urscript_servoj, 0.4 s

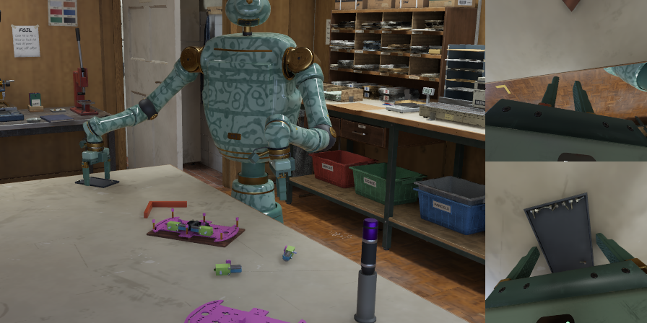R joints 9 46 -3 82 79 -103 -64, 378 -503 16, -1 0 -100, -100 -5 1, 110. L joints 32 28 -11 88 89 -147 16, 472 367 109, -6 6 -100, -79 -62 1, 28. Torso joints 364. Base. Camera 2063 1158 626, -84 -49 -23, -51 86 1
servoj([0.1500, 0.8017, -0.0535, 1.4369, 1.3706, -1.8047, -1.1205]) # right
rq_move(1) # right
servoj([0.5567, 0.4968, -0.1986, 1.5324, 1.5471, -2.5725, 0.2748]) # left
rq_move(190) # left
set_torso([0.364])
set_base([0.000, 0.000, 0.0000])

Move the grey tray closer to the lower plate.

servoj([0.1510, 0.7977, -0.0557, 1.4280, 1.3605, -1.7939, -1.1296]) # right
